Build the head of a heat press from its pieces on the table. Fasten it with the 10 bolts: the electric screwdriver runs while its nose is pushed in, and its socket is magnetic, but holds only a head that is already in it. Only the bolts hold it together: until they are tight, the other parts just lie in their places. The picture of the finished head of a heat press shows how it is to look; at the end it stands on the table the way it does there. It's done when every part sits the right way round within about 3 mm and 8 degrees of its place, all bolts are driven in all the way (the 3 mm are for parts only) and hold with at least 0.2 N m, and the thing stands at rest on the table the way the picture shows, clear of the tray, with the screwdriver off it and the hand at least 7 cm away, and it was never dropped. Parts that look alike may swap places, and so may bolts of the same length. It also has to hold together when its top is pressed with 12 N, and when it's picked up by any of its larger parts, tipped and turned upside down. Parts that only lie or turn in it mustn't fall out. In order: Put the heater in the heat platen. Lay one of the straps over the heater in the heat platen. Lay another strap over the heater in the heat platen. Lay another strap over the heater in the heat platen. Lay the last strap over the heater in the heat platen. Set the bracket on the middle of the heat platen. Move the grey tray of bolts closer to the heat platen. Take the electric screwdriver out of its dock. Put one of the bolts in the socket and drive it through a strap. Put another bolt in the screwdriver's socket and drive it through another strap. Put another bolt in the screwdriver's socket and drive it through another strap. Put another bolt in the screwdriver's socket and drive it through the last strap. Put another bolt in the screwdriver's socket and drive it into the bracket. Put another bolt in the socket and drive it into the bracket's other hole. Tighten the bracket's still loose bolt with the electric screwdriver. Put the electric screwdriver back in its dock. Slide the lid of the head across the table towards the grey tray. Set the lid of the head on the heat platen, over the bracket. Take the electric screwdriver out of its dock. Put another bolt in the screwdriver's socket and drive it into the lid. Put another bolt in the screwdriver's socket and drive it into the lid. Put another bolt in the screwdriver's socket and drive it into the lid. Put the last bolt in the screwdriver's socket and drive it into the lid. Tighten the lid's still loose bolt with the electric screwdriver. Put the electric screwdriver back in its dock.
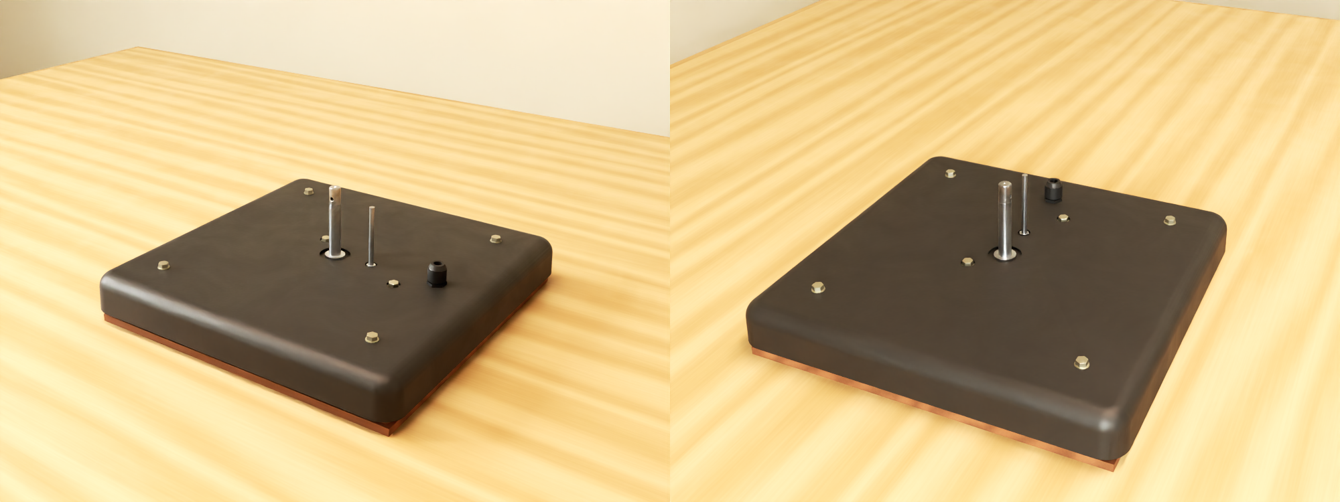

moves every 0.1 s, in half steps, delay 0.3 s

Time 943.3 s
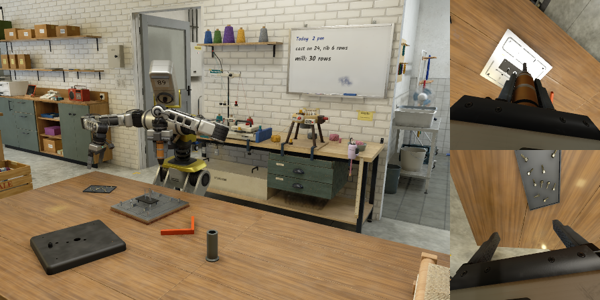C513 R321635725475597504484500401110e296584783 L424606661500600500598500479036e492575661

hold
hold
hold
hold
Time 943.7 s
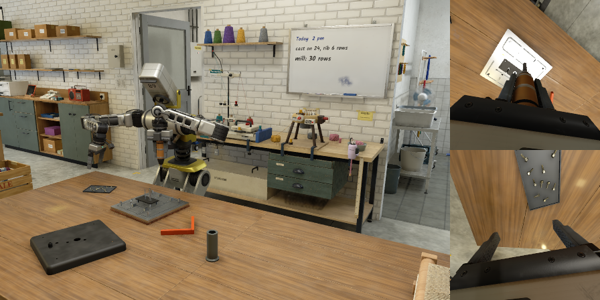C513 R321635725475597504484500401110e296584783 L424606661500600500598500479036e492575661

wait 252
R500500500500500500495
R499500498500494500500 L490494502
R500504496502486499490 L476490504e480480494
R499506492503478497500 L456484509e463462490
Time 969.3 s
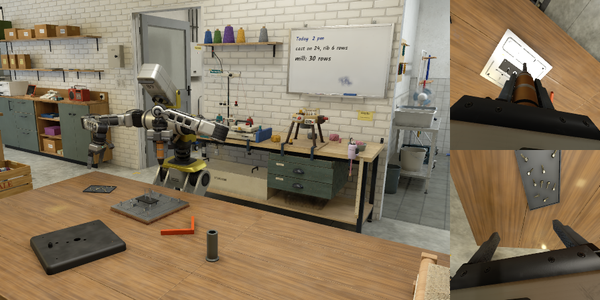C513 R321635725475597504484500401110e296584783 L424606661500600500598500479036e492575661

R499508487503470497491 L439478510e444458488
R499510487503466497500 L426472511e432452489
R499512487505466496491 L416468513e422452493
R498510486505466496500 L413468512
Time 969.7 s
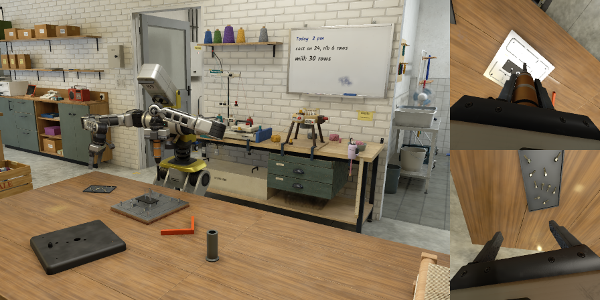C513 R321636724475597503494501400096e296584783 L419604662500600500598500479036e487571660

R500510485505466496491 L413470512
R501508487503466497500 L414468509e419460510
R499508487503466497491 L416466509498500501500e421452520
R497508488503466497500 L420466511
